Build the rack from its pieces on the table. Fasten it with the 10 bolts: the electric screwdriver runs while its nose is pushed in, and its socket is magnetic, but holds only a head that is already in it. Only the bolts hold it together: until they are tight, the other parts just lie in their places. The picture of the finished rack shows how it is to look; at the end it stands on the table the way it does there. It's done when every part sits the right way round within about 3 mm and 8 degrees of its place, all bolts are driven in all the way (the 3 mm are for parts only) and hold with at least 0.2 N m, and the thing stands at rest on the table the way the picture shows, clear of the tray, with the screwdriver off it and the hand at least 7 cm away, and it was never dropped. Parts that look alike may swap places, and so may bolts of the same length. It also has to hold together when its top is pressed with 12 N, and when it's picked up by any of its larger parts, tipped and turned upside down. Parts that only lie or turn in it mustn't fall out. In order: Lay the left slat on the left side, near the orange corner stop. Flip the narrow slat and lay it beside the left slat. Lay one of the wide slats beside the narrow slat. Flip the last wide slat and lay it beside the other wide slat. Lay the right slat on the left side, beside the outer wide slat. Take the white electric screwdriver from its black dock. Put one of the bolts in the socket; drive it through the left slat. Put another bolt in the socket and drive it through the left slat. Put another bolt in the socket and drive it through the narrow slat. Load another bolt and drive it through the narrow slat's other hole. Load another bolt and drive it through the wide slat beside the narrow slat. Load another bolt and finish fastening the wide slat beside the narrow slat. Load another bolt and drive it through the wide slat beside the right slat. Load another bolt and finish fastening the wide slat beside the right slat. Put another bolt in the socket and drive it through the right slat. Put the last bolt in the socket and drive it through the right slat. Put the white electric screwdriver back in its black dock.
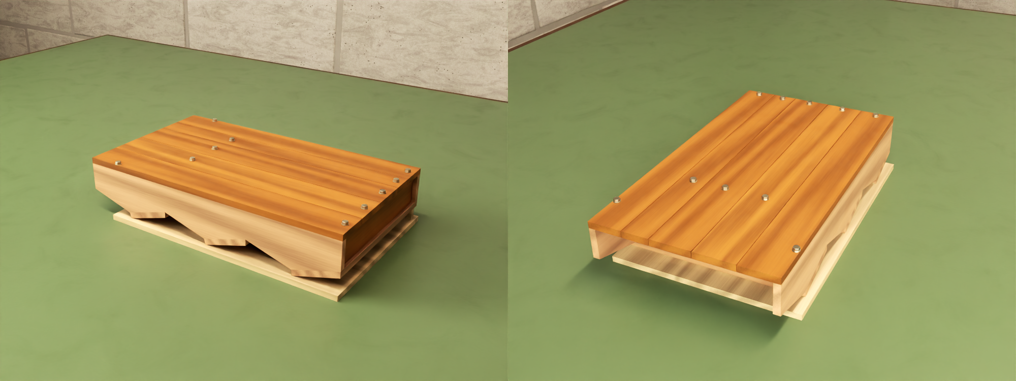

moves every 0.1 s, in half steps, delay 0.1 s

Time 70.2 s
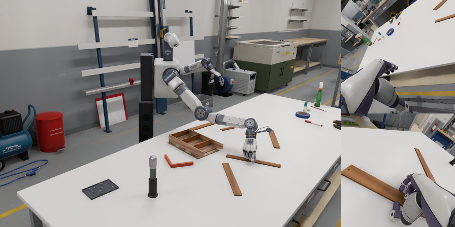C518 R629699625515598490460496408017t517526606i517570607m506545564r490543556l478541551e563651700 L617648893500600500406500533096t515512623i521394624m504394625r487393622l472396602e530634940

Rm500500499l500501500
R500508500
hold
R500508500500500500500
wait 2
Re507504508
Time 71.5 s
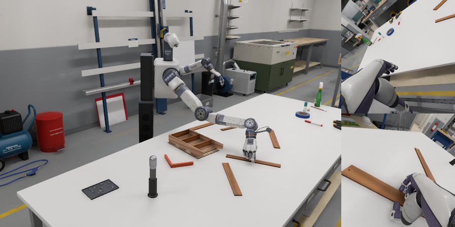C518 R629699625515598490460496408017t517526606i517570607m506545563r490543556l478542551e564652701 L617648893500600500406500533096t515512623i521394624m504394625r487393622l472396602e530634940

hold
R499500498
R499492498i503483492
R500480500
R498466501t501517494
R498450501
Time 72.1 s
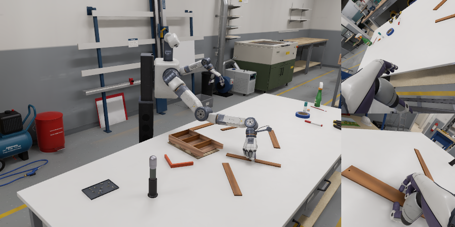C518 R629697625515598490460497408017t517525607i517569607m506545563r490543556l478542551e563652701 L617648893500600500406500533096t515512623i521394624m504394625r487393622l472396602e530634940

R500438500
R502428499
R502420499t502518492i503485493
R500408500
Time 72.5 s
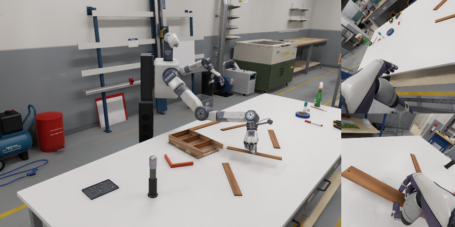C518 R629685625515598490460496408017t517525607i517569607m506545563r490543556l478542551e564651700 L617648893500600500406500533096t515512623i521394624m504394625r487393622l472396602e530634940

R498400501
R498392501
R498384501
R502378499
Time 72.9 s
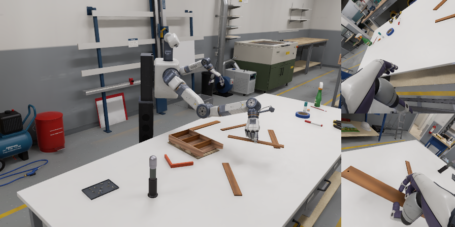C518 R629665625515598490460496408017t517525607i518569607m506545563r490543556l478542551e566646698 L617648893500600500406500533096t515512623i521394624m504394625r487393622l472396602e530634940

R502382499
R502384499
R500386500
R498392507500494500500
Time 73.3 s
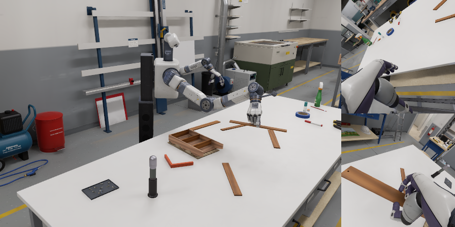C518 R629641625515598490460496408017t517525607i518569607m506545563r490543556l478542551e571635696 L617648893500600500406500533096t515512623i521394624m504394625r487393622l472396602e530634940

R496406514500486500500
R489430528500474500500
R483452542500460500500
R474476555500446500500
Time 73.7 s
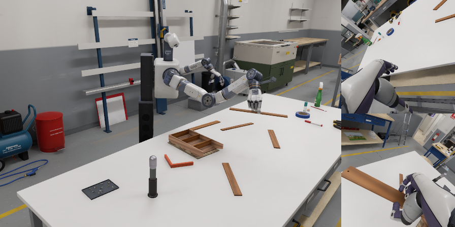C518 R628624629516598491471496404017t517525607i518569607m506545563r490543556l478542551e573627695 L617648893500600500406500533096t515512623i521394624m504394625r487393622l472396602e530634940

R469490565502434499500e457564488
R468500570502430501500
R467500572501428502500
R467502574500428500500
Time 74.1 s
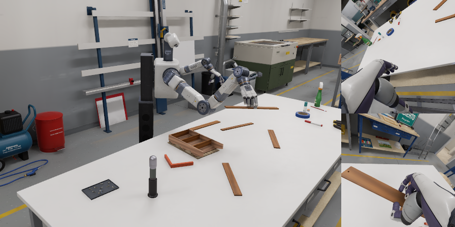C518 R622622641518598499514496401017t517525607i518569607m506545563r490543556l478542551e566638693 L617648893500600500406500533096t515512623i521394624m504394625r487393622l472396602e530634940

R467502574502428499500e468538497
R470502569502430499500e444524471
R472502562502436501500e428510454
R472502562502436501500e428504454
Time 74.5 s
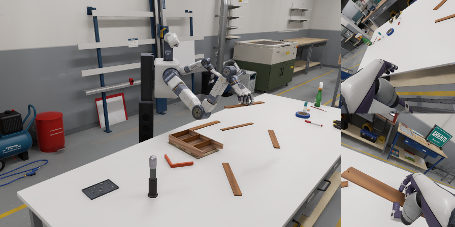C518 R616622656516598506557496418017t517525607i518569607m506545563r490543556l478542551e558646692 L617648893500600500406500533096t515512623i521394624m504394625r487393622l472396602e530634940

R471502567502434501500e438504466
R471500571502430499500e439500468
R469500574502428499500e436494465
R469498572502428499500e436486465
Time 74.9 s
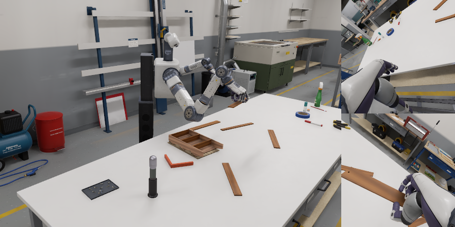C518 R610622669511599512587496451017t517526607i518569607m506545563r490543556l478542551e545647684 L617648893500600500406500533096t515512623i521394624m504394625r487393622l472396602e530633940

R469498572502428501500e440480465
R471498571504428501500e440474467
R471500571504428501500e443470469
R469500574504428499500e445464470
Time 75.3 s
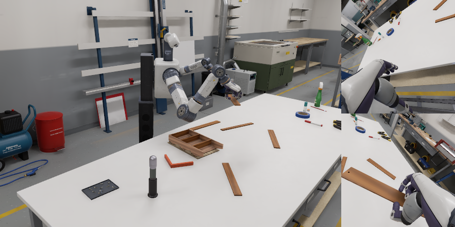C518 R604622683503599516600497498017t517526607i518569607m506545563r490543556l478542551e533643677 L617648893500600500406500533096t515512623i521394624m504394625r487393622l472396602e530634940

R468500576502428499500e450458471
R469500578502428501500e457450473
R470500577504428501500e475454480
R471506573504432501500
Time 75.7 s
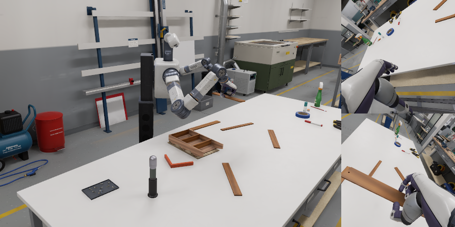C518 R597622698495599515589498545017t517526607i518569607m506545563r490543556l478542551e523635671 L617648893500600500406500533096t515512623i521394624m504394625r487393622l472396602e530634940

R475518566504440501500
R480534554502450501500
R486558537502464501500
R492582521502478499500e479542512
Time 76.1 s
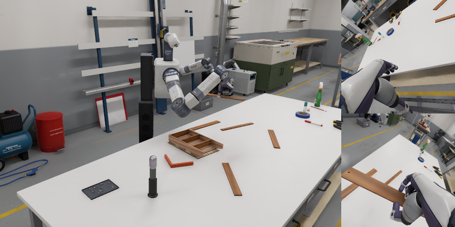C518 R592627710489599513565498576017t517526607i518569607m506545563r490543556l478542551e523632670 L617648893500600500406500533096t515512623i521394624m504394625r487393622l472396602e530634940

R498604507e463552517
R500614500
R501616498
R502610499
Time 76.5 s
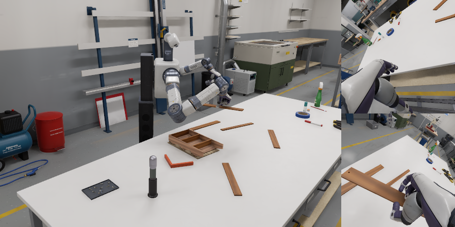C518 R591647712488598513560497580017t517526607i518569607m506545563r490543556l478542551e518642674 L617648893500600500406500533096t515512623i521394624m504394625r487393622l472396602e530634940

R502598499
R500580500
R498558501
R498536501
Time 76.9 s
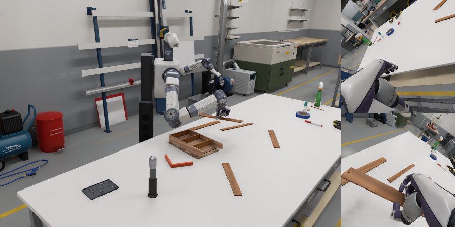C518 R591666711488598513561497580016t517526607i518569607m506545563r490543556l478542551e512653679 L617648893500600500406500533096t515512623i521394624m504394625r487393622l472396602e530634940

hold
R500504500
hold
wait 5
B498497497
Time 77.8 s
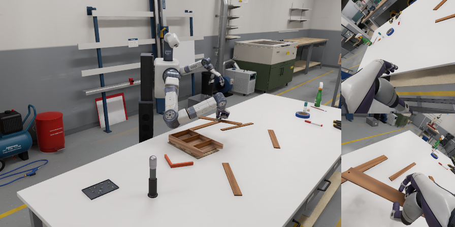C518 R591669711488598513561497579016t517526607i518569607m506545563r490543556l478542551e511655680 L617648893500600500406500533096t515512623i521394624m504394625r487393622l472396602e530634940

B490490489
Ri502485494 B480480477
B470469465
R494500493i502485493 B463461456
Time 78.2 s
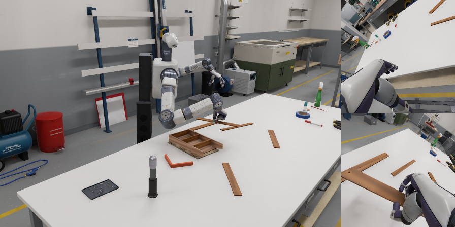C518 R583669703489599513564497577016t517526607i518569607m506545563r490543556l478542551e503655676 L616648883500600499407500537096t515512623i521394624m504394625r487393622l472396602e531634935

B460455452
B461453451
B465454453
B472460459
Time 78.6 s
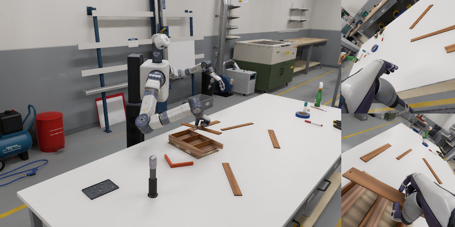C518 R550669672491598515574497567016t517526607i517569608m506545563r490543556l478542551e470655658 L608648846500600500413500550096t515512623i521394624m504394625r487393622l472396602e531634911

B479469469
B487480481
hold
hold
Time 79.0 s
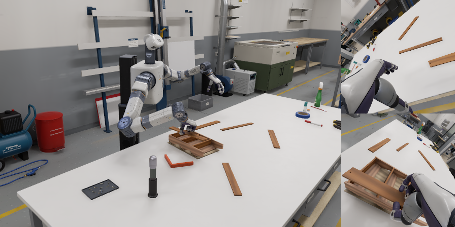C518 R531669655493598516579496561016t517526607i517569608m506545563r490543556l478542551e446655647 L602647824500600500417500556096t515512623i521394624m504394625r487393622l472396602e531634893

hold
hold
hold
hold
